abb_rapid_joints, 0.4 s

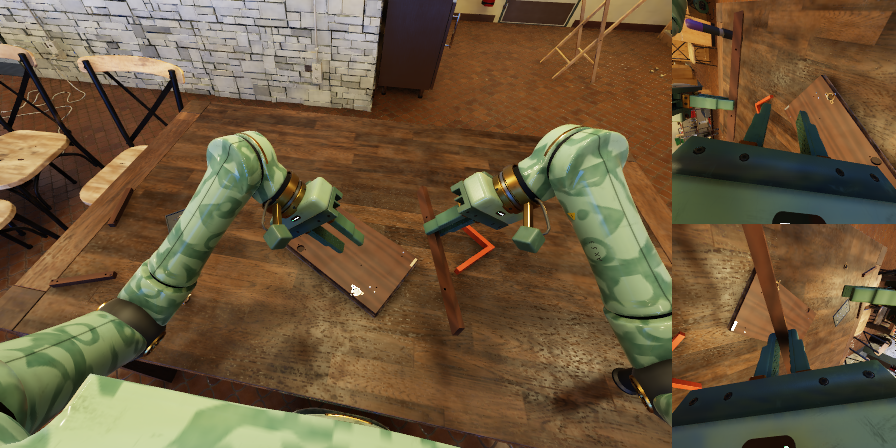R joints 40 28 -27 109 115 -121 74, 445 -113 1002, -1 59 -81, -27 78 57, 14. L joints 30 18 -25 118 106 -117 93, 395 37 999, -1 -70 -71, 1 71 -70, 36. Torso joints 367. Base. Camera 130 12 1396, 60 10 -79, 16 -99 0
T_ROB_R: MoveAbsJ [40.1,28.3,-26.7,108.6,114.7,-120.5,74.3], vmax, fine, tool0;
T_ROB_R: g_MoveTo 13.7;
T_ROB_L: MoveAbsJ [30.3,18.3,-25.4,117.8,106.3,-117.0,92.7], vmax, fine, tool0;
T_ROB_L: g_MoveTo 35.8;
Set_torso [367.1];
Set_base [0.0,0.0,0.0];

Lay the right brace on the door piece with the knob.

T_ROB_R: MoveAbsJ [35.0,16.4,-27.8,104.9,101.6,-112.6,79.8], vmax, fine, tool0;
T_ROB_R: g_MoveTo 0.0;
T_ROB_L: MoveAbsJ [30.2,18.3,-25.4,117.8,106.2,-117.0,92.6], vmax, fine, tool0;
Set_base [0.0,0.2,0.0];
